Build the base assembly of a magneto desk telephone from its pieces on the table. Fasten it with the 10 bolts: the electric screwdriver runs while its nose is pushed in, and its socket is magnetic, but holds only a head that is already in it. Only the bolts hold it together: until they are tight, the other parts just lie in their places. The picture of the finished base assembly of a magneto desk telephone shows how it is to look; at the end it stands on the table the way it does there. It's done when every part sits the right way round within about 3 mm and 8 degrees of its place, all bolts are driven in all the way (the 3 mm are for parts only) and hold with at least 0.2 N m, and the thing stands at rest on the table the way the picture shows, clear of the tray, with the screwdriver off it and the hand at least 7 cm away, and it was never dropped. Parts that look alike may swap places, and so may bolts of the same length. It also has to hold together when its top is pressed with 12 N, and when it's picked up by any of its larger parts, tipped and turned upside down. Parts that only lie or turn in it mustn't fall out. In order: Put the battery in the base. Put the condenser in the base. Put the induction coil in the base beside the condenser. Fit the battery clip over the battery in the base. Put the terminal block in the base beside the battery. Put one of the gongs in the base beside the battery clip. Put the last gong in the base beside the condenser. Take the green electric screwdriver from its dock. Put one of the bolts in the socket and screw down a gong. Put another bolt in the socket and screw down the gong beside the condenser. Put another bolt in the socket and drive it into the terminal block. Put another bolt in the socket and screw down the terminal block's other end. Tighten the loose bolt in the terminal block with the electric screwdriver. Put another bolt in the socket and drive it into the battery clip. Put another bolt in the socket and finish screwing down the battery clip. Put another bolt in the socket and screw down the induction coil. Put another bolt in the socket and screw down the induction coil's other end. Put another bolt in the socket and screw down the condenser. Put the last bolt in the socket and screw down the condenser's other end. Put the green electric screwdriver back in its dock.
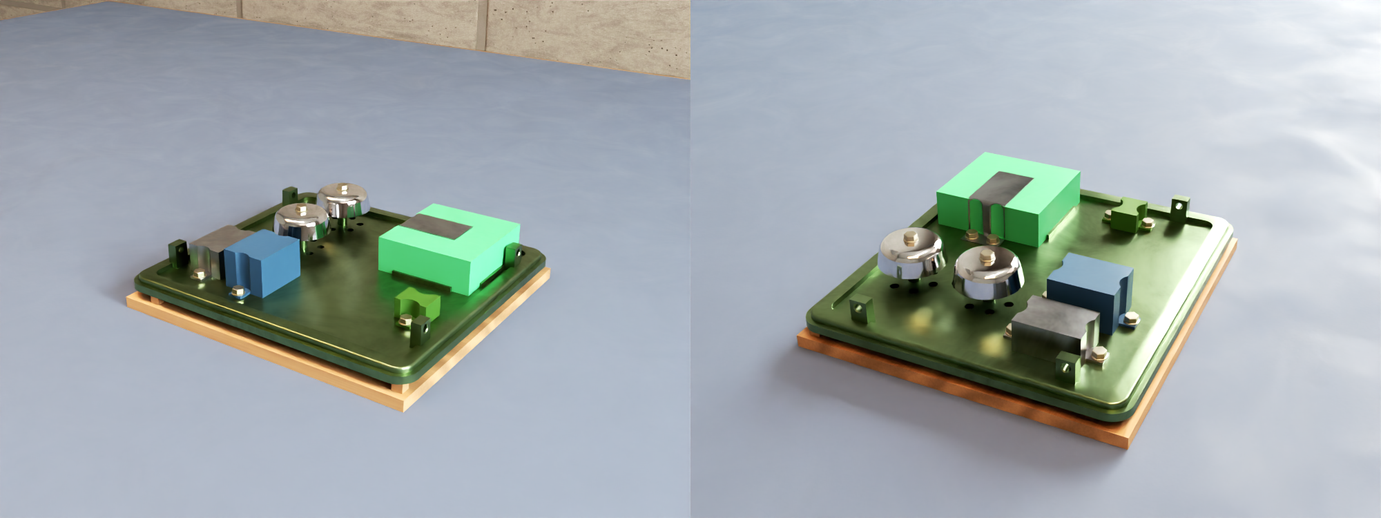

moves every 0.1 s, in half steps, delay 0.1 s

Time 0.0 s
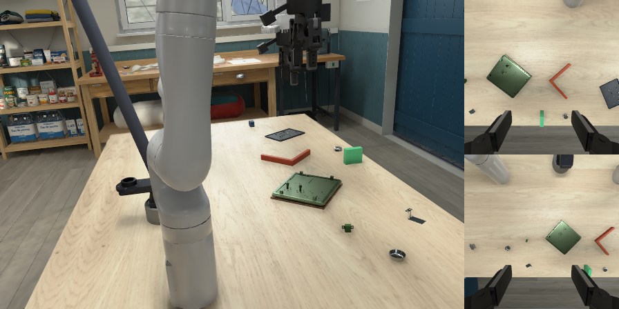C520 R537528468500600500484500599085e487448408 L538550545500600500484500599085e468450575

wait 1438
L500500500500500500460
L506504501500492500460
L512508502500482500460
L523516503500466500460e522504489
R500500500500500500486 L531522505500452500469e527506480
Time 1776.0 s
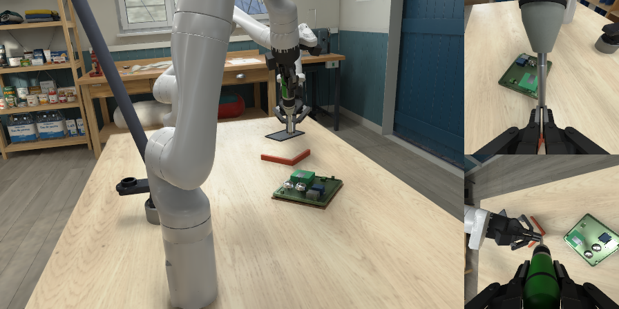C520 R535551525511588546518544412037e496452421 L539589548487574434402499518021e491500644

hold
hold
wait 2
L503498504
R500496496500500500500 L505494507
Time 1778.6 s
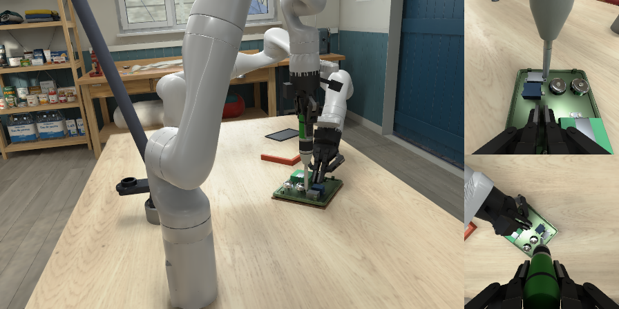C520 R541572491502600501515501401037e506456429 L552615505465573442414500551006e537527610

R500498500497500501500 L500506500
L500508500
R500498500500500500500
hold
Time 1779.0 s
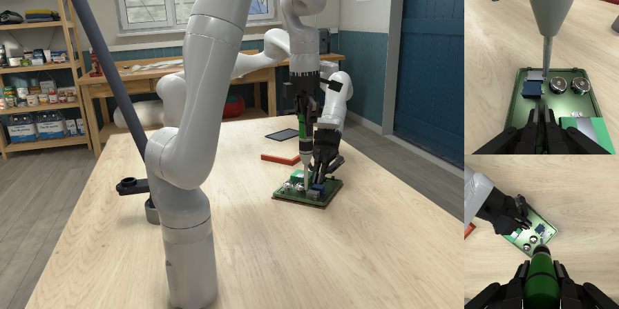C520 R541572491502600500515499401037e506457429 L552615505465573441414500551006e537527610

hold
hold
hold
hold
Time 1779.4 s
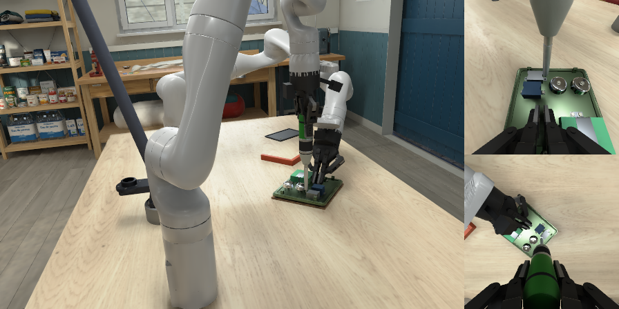C520 R541572491502600500515500401037e506457429 L552615505465573441414500551006e537527610

hold
hold
hold
hold
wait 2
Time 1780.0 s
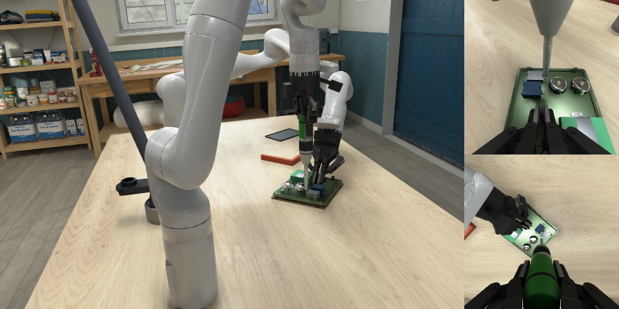C520 R541572491502600500515500401037e506457429 L552615505465573441414500551006e537527610

hold
hold
hold
hold
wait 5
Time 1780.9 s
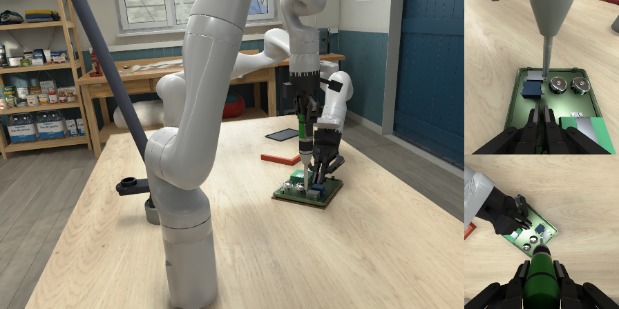C520 R541572491502600500515500401037e506457429 L552615505465573441414500551006e537527610

hold
hold
hold
hold
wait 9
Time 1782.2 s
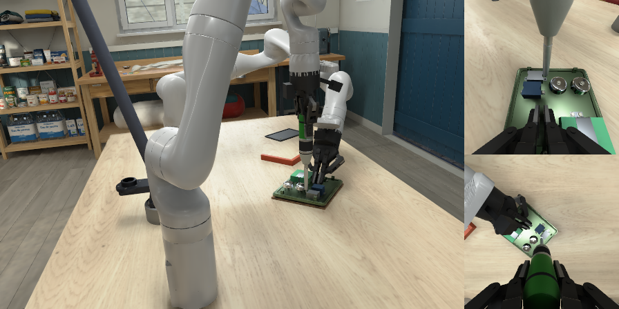C520 R541572491502600500515500401037e506457429 L552615505465573441414500551006e537527610

hold
hold
hold
hold
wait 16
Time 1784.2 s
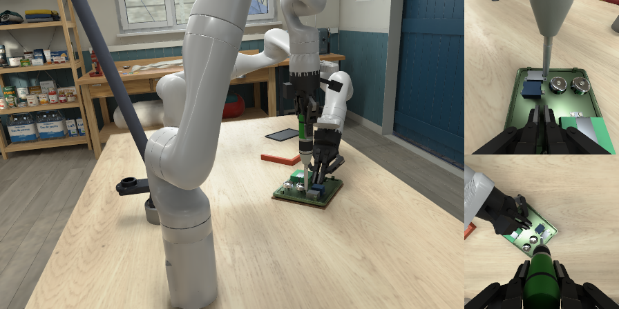C520 R541572491502600500515500401037e506457429 L552615505465573441414500551006e537527610

hold
hold
hold
hold
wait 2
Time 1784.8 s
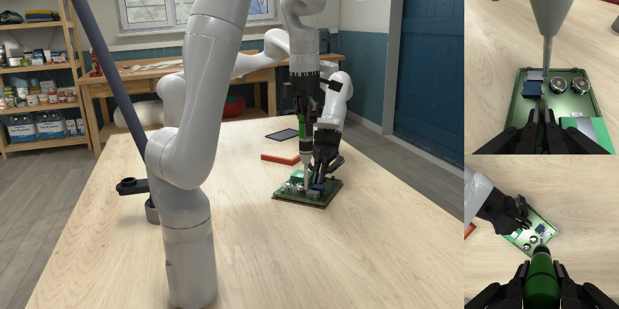C520 R541572491502600500515500401037e506457429 L552615505465573441414500551006e537527610

hold
hold
hold
hold
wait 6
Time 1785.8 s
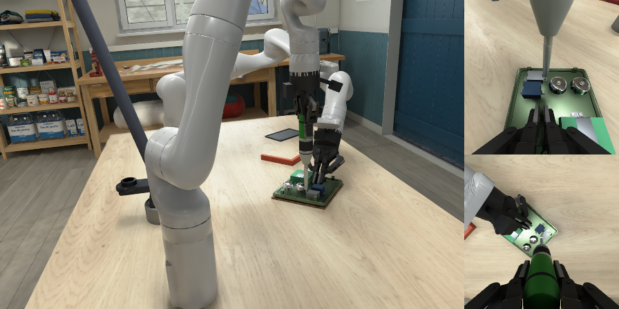C520 R541572491502600500515500401037e506457429 L552615505465573441414500551006e537527610

hold
hold
hold
hold
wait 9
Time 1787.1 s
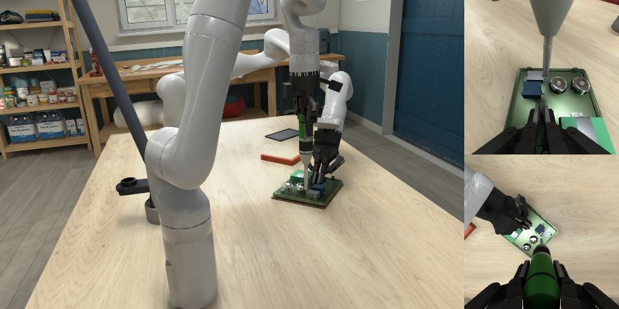C520 R541572491502600500515500401037e506457429 L552615505465573441414500551006e537527610

hold
hold
hold
hold
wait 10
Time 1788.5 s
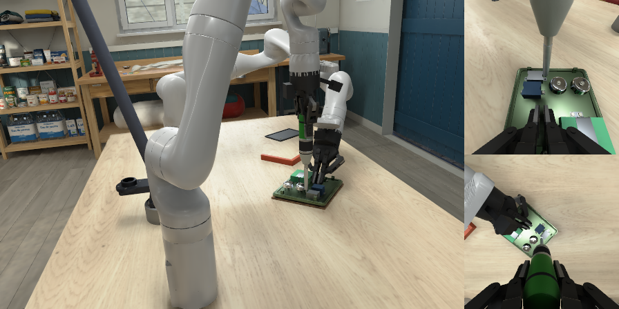C520 R541572491502600500515500401037e506457429 L552615505465573441414500551006e537527610

hold
hold
hold
hold
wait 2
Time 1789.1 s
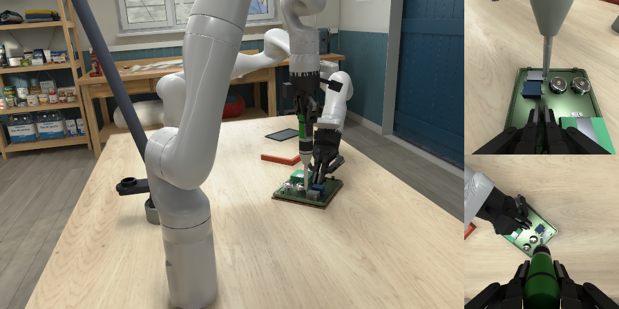C520 R541572491502600500515500401037e506457429 L552615505465573441414500551006e537527610

hold
hold
hold
hold
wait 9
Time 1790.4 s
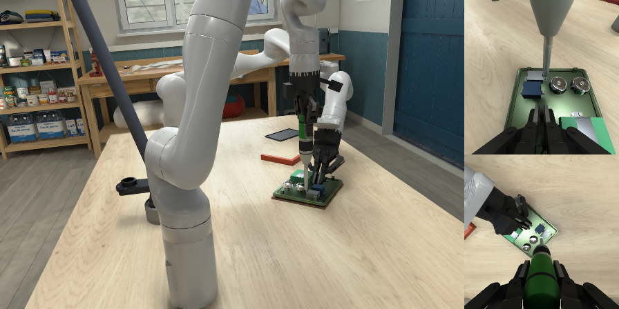C520 R541572491502600500515500401037e506457429 L552615505465573441414500551006e537527610

hold
hold
hold
hold
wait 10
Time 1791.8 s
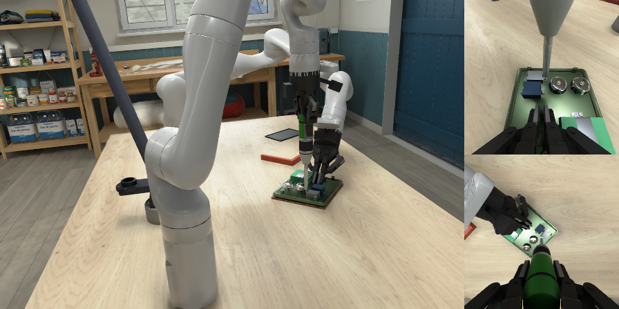C520 R541572491502600500515500401037e506457429 L552615505465573441414500551006e537527610

hold
hold
hold
hold
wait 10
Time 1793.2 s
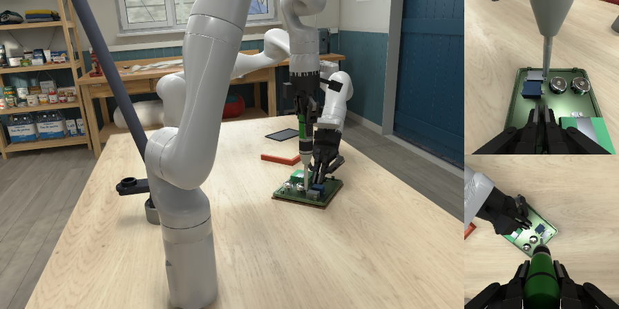C520 R541572491502600500515500401037e506457429 L552615505465573441414500551006e537527610

hold
hold
hold
hold
hold
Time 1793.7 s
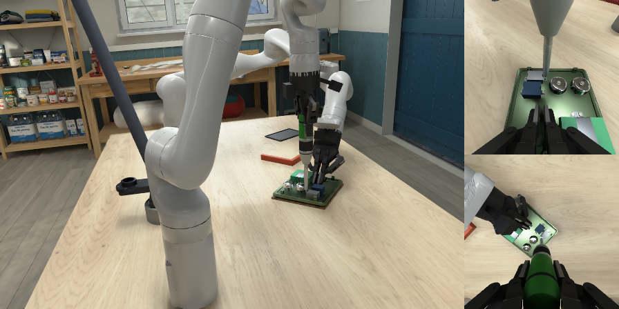C520 R541572491502600500515500401037e506457429 L552615505465573441414500551006e537527610

hold
hold
hold
hold
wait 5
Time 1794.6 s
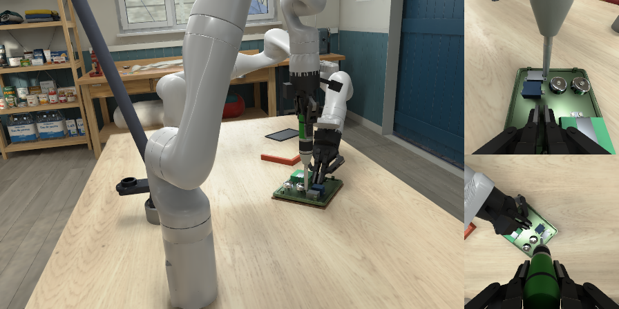C520 R541572491502600500515500401037e506457429 L552615505465573441414500551006e537527610

hold
hold
hold
hold
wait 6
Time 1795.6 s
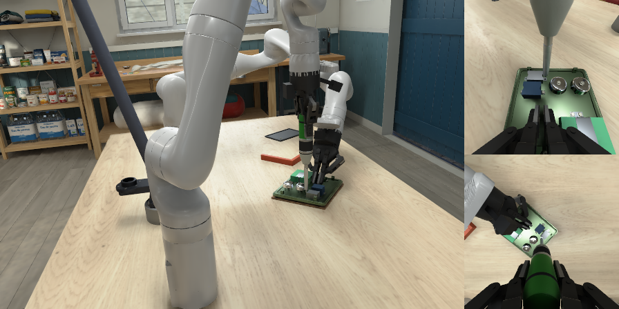C520 R541572491502600500515500401037e506457429 L552615505465573441414500551006e537527610

hold
hold
hold
hold
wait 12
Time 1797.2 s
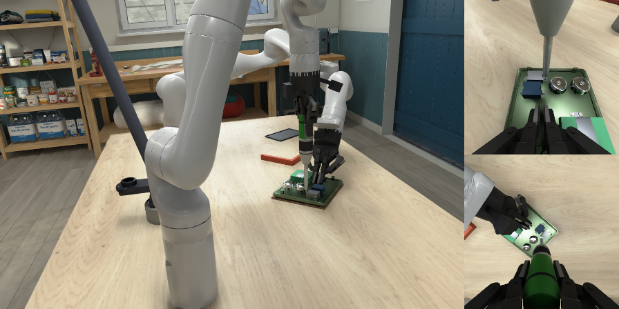C520 R541572491502600500515500401037e506457429 L552615505465573441414500551006e537527610

hold
hold
hold
hold
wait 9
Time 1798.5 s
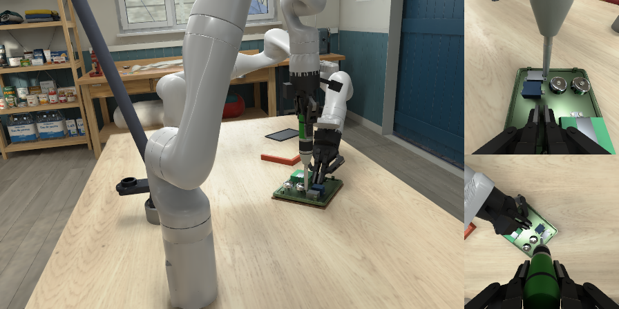C520 R541572491502600500515500401037e506457429 L552615505465573441414500551006e537527610

hold
hold
hold
hold
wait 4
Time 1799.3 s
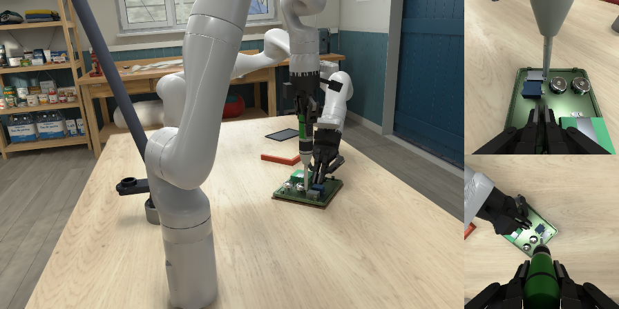C520 R541572491502600500515500401037e506457429 L552615505465573441414500551006e537527610

hold
hold
hold
hold
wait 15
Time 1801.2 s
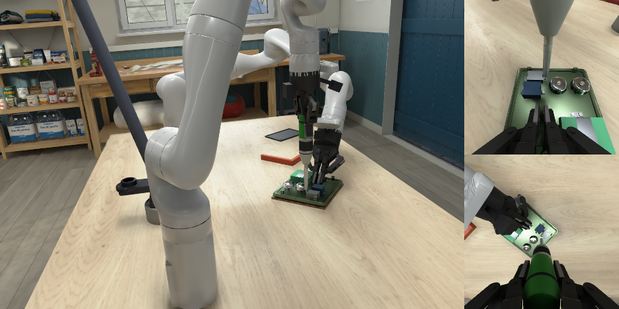C520 R541572491502600500515500401037e506457429 L552615505465573441414500551006e537527610

R500498500
R500500500
R500502500
R500504500
R500506500
